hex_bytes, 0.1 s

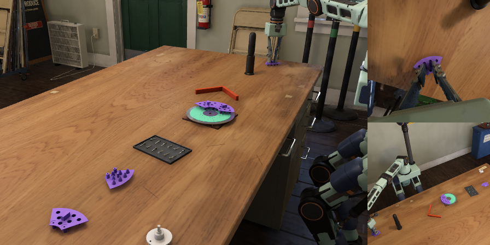R 469 473 1809, 1 100 0, -99 1 -14, 21. Base. Camera 509, 0 42 91, 100 -1 0

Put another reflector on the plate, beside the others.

800800806800800800F33800800800
